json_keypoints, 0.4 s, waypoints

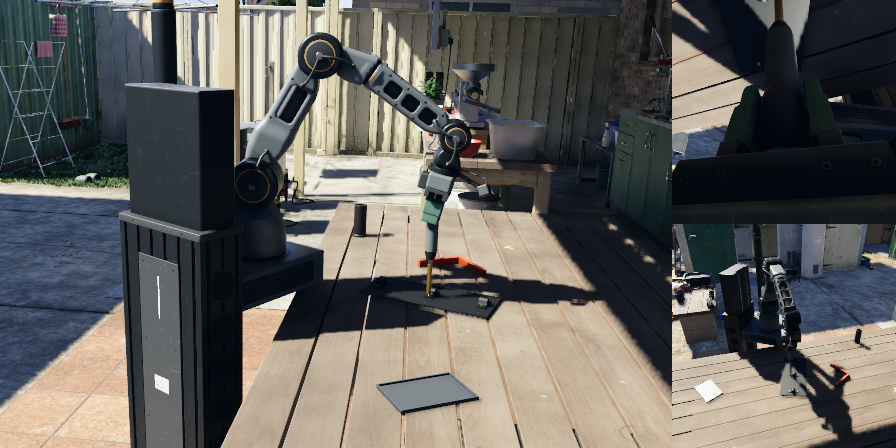R 296 -320 207, -8 19 -98, -92 -38 0, 35. Base. Camera -1045 -1083 571, 77 59 -25, 62 -79 3
{"arm": {"points": [305.2, -343.5, 324.6, 321.0, -309.9, 207.3, 270.7, -330.9, 207.1]}, "base": [0.0, 0.0, 0.000]}

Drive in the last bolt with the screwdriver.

{"arm": {"points": [306.3, -344.1, 324.6, 305.7, -317.8, 207.1, 287.3, -325.5, 207.2]}, "base": [0.1, 0.0, 0.000]}
